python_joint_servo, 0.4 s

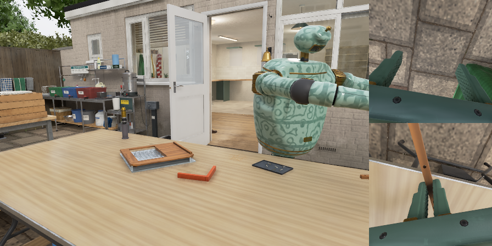R joints 99 21 -97 58 -118 98 129, 639 -176 864, 0 0 -100, 85 -52 0, 10. L joints 74 62 -58 120 129 -129 129, 442 301 920, 0 -1 -100, -50 86 0, 86. Torso joints 253. Base. Camera 1035 -1084 1182, -89 41 -19, 42 91 -2
right.servo_j([1.724, 0.370, -1.698, 1.019, -2.056, 1.713, 2.250])
right.gripper.move(0.010)
left.servo_j([1.297, 1.088, -1.004, 2.086, 2.257, -2.249, 2.256])
left.gripper.move(0.086)
torso.move(0.253)
base.move(0.000, 0.000, 0.000)

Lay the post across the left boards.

right.servo_j([1.727, 0.377, -1.697, 1.036, -2.058, 1.713, 2.259])
right.gripper.move(0.007)
left.servo_j([1.297, 1.090, -1.004, 2.091, 2.258, -2.248, 2.258])
base.move(-0.044, -0.037, -0.158)
